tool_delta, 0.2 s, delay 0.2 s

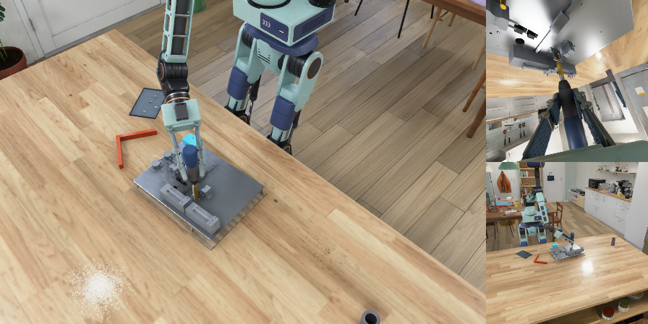R -133 841 700, 21 49 -85, 97 -1 24, 29. Base. Camera 1765, 0 75 66, 100 0 0

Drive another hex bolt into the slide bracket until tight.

R501499498500500500471
